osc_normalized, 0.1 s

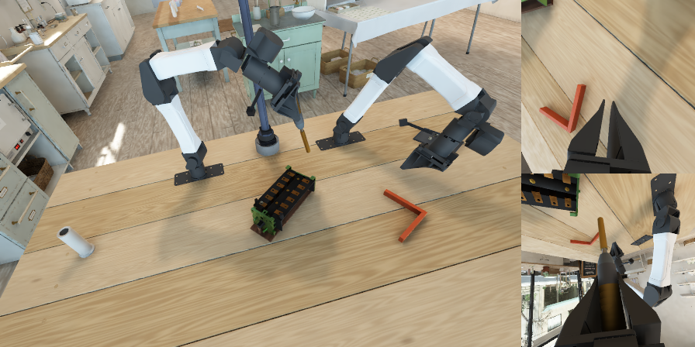R 212 58 274, 32 73 -61, -92 40 0, 30. L 325 391 64, 3 -48 -88, -48 76 -43, 12. Camera 820 -148 682, -70 9 -70, 23 97 -11

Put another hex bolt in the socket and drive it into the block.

[0.000, 0.000, 0.000, 0.000, 0.000, 0.000, 0.34, -0.020, 0.137, -0.011, 0.070, -0.025, -0.015, 0.68]
